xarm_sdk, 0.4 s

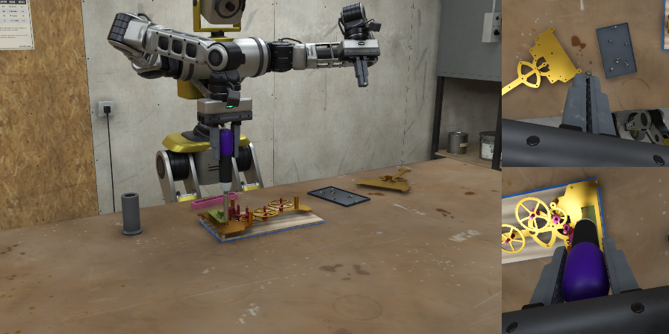R 556 -225 189, -2 0 -100, 0 -100 0, 35. L 399 289 306, 41 -11 -90, -26 -97 0, 2. Base. Camera 1568 -701 450, -85 46 -25, 47 88 -1
right.set_servo_cartesian([556.3, -224.5, 189.1, -180.0, 0.9, 0.2])
right.set_gripper_position(267)
left.set_servo_cartesian([398.5, 288.7, 305.6, 179.8, -25.3, -14.7])
left.set_gripper_position(15)
base.move(0.0, 0.0, 0.0)

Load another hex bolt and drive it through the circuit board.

right.set_servo_cartesian([556.3, -224.5, 183.0, -179.9, 1.0, 0.2])
right.set_gripper_position(190)
left.set_servo_cartesian([399.2, 288.3, 305.2, 179.8, -25.2, -14.7])
left.set_gripper_position(23)
base.move(0.0, -0.1, 0.0)
